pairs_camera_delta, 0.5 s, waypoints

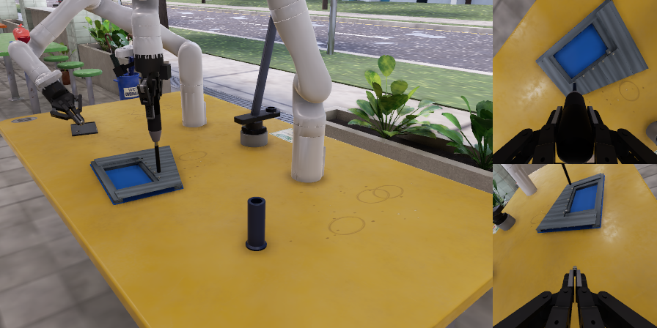R -588 -158 1472, 66 75 -6, -69 58 -43, 2. L -255 -153 1148, -1 92 40, 13 -40 91, 37. Camera 536, 0 -92 -39

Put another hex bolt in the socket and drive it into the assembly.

R: position x=+0 y=+0 z=+0 grip=-2 | L: position x=-46 y=-34 z=+9 rotation rx=+6.9 ry=-10.1 rz=-3.1 grip=-37
